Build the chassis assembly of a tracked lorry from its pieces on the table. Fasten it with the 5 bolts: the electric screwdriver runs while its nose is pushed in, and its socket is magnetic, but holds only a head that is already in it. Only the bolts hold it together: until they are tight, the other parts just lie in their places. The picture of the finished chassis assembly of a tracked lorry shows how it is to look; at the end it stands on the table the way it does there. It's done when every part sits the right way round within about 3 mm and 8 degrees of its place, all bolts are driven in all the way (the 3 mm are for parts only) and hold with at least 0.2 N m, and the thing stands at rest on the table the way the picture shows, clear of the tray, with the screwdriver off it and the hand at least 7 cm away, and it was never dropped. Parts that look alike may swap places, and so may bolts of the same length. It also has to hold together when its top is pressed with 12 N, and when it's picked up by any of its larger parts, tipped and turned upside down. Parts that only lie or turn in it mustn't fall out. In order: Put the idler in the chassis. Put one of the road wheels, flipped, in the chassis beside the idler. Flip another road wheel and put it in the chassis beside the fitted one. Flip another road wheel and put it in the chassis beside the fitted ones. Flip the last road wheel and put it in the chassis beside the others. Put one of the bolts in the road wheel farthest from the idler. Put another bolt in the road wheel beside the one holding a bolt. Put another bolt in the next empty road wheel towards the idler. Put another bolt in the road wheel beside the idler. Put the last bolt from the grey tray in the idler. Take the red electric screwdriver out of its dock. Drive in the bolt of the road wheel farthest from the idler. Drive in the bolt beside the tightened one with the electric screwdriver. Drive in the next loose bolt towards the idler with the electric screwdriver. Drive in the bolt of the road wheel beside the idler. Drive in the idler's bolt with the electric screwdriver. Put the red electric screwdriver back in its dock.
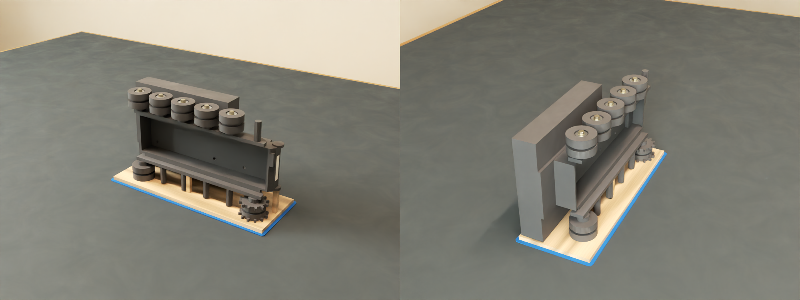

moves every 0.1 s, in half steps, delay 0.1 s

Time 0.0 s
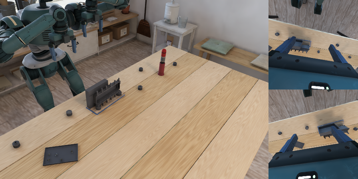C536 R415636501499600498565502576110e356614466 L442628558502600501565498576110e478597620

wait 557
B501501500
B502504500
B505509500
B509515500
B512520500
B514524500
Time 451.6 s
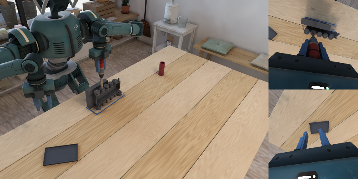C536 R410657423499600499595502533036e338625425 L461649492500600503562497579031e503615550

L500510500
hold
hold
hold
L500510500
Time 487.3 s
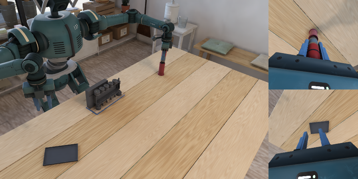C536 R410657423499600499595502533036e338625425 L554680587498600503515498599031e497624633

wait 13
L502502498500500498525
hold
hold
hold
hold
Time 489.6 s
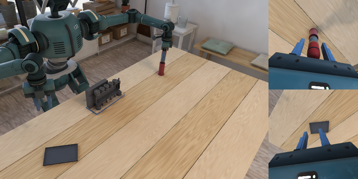C536 R410657423499600499595502533036e338625425 L555675586499600503515498599056e497624633

L500410502
L500402502
L498410500
L498430498
L500458498
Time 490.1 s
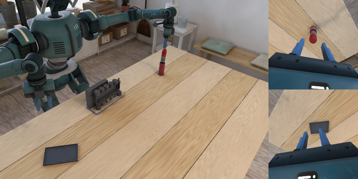C536 R410657423499600499595502533036e338625425 L554653586499600502515498599056e498621631

L502482500
L500496500
hold
hold
hold
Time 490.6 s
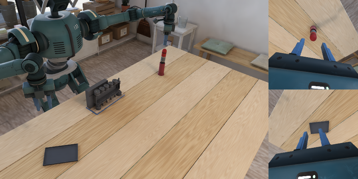C536 R410657423499600499595502533036e338625425 L554650586499600503515498599056e499620630

hold
hold
hold
hold
hold
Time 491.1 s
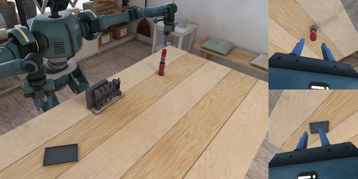C536 R410657423499600499595502533036e338625425 L554650586499600503515498599056e499620630

done
